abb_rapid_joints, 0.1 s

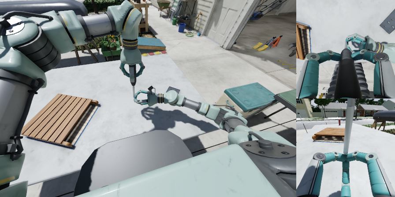R joints 35 43 -57 103 -63 26 -140, 502 -39 867, 34 93 -13, 79 -36 -50, 0, tips 0 -7 133, 7 4 133, -6 4 133. L joints 108 -1 -97 69 -109 116 -39, 511 -50 1026, -5 8 -100, 36 -93 -9, 27, tips 0 24 132, 17 -10 132, -19 -10 133. Torso joints 322. Base. Head -15 50. Camera 101 -23 1352, 61 -16 -77, -26 -97 0
T_ROB_R: MoveAbsJ [35.0,43.2,-56.5,103.1,-63.2,26.3,-140.0], vmax, fine, tool0;
T_ROB_R: g_MoveTo 0.0;
T_ROB_R: Set_thumb [0.0,-7.3,133.0];
T_ROB_R: Set_index [7.0,3.8,133.1];
T_ROB_R: Set_middle [-6.3,4.4,133.1];
T_ROB_L: MoveAbsJ [107.9,-0.6,-97.1,69.2,-108.7,116.4,-39.3], vmax, fine, tool0;
T_ROB_L: g_MoveTo 27.3;
T_ROB_L: Set_thumb [0.0,23.9,132.4];
T_ROB_L: Set_index [17.0,-9.7,132.5];
T_ROB_L: Set_middle [-18.8,-10.4,132.6];
Set_torso [322.3];
Set_base [0.0,0.0,0.0];
Set_head [-15.0,50.5];

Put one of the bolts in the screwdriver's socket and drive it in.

T_ROB_R: MoveAbsJ [35.2,43.2,-56.8,103.1,-63.4,26.1,-139.7], vmax, fine, tool0;
T_ROB_R: Set_thumb [0.0,-1.5,128.9];
T_ROB_R: Set_index [-1.0,-0.2,127.1];
T_ROB_R: Set_middle [1.0,-0.8,127.1];
T_ROB_L: MoveAbsJ [107.2,3.5,-93.0,83.5,-114.8,113.2,-20.5], vmax, fine, tool0;
T_ROB_L: g_MoveTo 12.8;
T_ROB_L: Set_thumb [0.0,8.5,122.5];
T_ROB_L: Set_index [-2.1,2.9,116.5];
T_ROB_L: Set_middle [0.5,3.0,116.6];
Set_torso [323.2];
Set_base [0.0,-0.1,0.0];
Set_head [-14.9,50.5];
